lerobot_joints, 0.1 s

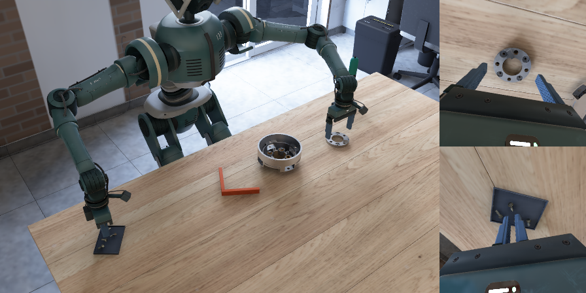R joints 18 88 -37 81 -89 71 -84, 350 -599 36, 0 0 -100, 97 -25 0, 11. L joints 76 57 -89 86 -97 79 23, 498 350 51, 0 0 -100, -11 -99 0, 103. Torso joints 346. Base. Camera 1354 -945 1130, -61 50 -61, 64 77 -2
{"right_j1.pos": 17.8, "right_j2.pos": 87.9, "right_j3.pos": -37.0, "right_j4.pos": 80.9, "right_j5.pos": -88.6, "right_j6.pos": 70.7, "right_j7.pos": -83.5, "right_grip.pos": 10, "left_j1.pos": 76.3, "left_j2.pos": 56.7, "left_j3.pos": -88.7, "left_j4.pos": 85.7, "left_j5.pos": -96.9, "left_j6.pos": 79.3, "left_j7.pos": 23.2, "left_grip.pos": 94, "t1.pos": 345.5, "forward.pos": 0.0, "left.pos": 0.0, "turn_left.pos": 0.0}

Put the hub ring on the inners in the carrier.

{"right_j1.pos": 17.8, "right_j2.pos": 87.9, "right_j3.pos": -37.0, "right_j4.pos": 80.9, "right_j5.pos": -88.6, "right_j6.pos": 70.7, "right_j7.pos": -83.5, "right_grip.pos": 10, "left_j1.pos": 75.2, "left_j2.pos": 56.3, "left_j3.pos": -89.0, "left_j4.pos": 84.9, "left_j5.pos": -97.4, "left_j6.pos": 78.0, "left_j7.pos": 23.1, "left_grip.pos": 94, "t1.pos": 345.5, "forward.pos": 0.0, "left.pos": 0.0, "turn_left.pos": 0.0}
